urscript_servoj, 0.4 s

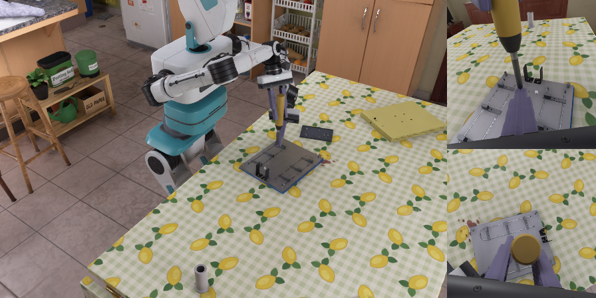R joints 118 -6 -97 90 -83 96 -55, 424 48 252, 35 -23 -91, -55 -84 0, 31. L joints 39 63 -63 121 96 -29 -40, 416 65 99, 27 -83 -49, -95 -31 0, 0. Torso joints 317. Base. Camera 1045 -1211 1153, -46 65 -61, 82 57 -2
servoj([2.0545, -0.0977, -1.6917, 1.5656, -1.4404, 1.6715, -0.9575]) # right
rq_move(193) # right
servoj([0.6865, 1.0962, -1.1003, 2.1052, 1.6784, -0.5037, -0.6995]) # left
rq_move(255) # left
set_torso([0.317])
set_base([0.000, 0.000, 0.0000])

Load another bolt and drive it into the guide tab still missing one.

servoj([2.0547, -0.0983, -1.6909, 1.5667, -1.4393, 1.6716, -0.9563]) # right
rq_move(254) # right
servoj([0.6849, 1.0963, -1.0984, 2.1046, 1.6872, -0.5044, -0.7088]) # left
set_base([0.000, 0.000, -0.0003])
